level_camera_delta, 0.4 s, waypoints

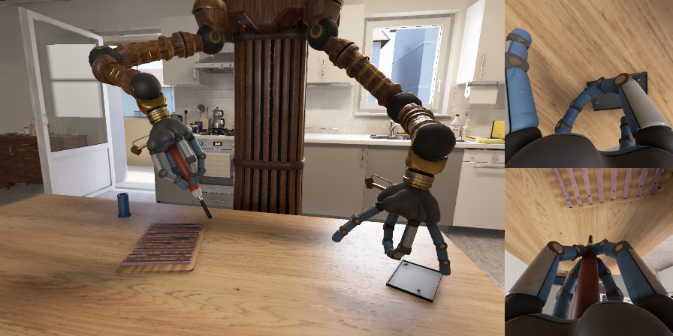R -170 194 770, 44 89 -13, 74 -27 62, 21, tips 0 -20 179, 21 -2 178, 2 21 177, -20 3 177. L 332 339 630, -22 97 3, 19 2 98, 0, tips 0 7 162, 127 0 171, 0 -8 162, -127 0 171. Base. Camera 408, 0 20 98, 100 -1 0

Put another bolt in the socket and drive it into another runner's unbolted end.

R509481504500509468485t500529480i459502469m498460470r538498472 L415469531503500520500t500499499i500500500m500503498r501500501 B500500500
